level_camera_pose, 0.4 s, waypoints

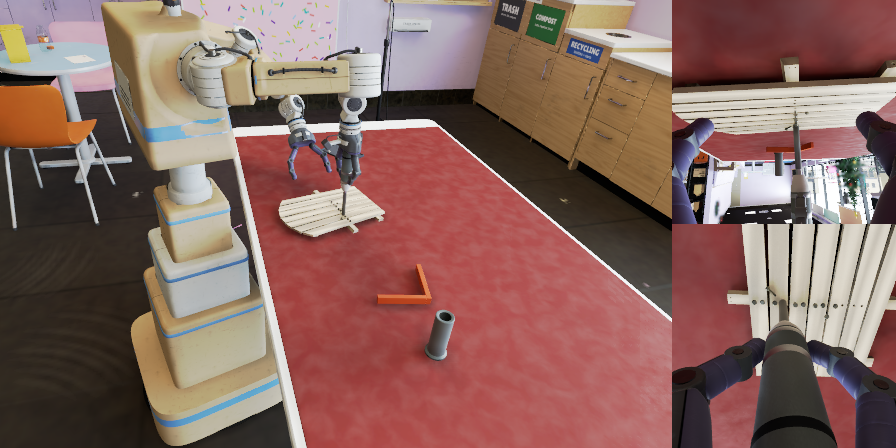R 69 610 1159, 2 100 4, -51 -3 86, 25, tips 0 -20 145, 0 22 146. L -39 684 1324, 34 70 -62, 88 -1 47, 109, tips 0 63 146, 0 -62 147. Base. Camera 758, 3 56 83, 100 -6 0
R517653540502600504449497586025t500500500i500500500 L490671581534570438588499547109t500500500i500500500 B500500500

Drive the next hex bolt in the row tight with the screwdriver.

R517654539501600504449497586011t500525488i500462480 L490671581534571439588498547109 B500501500
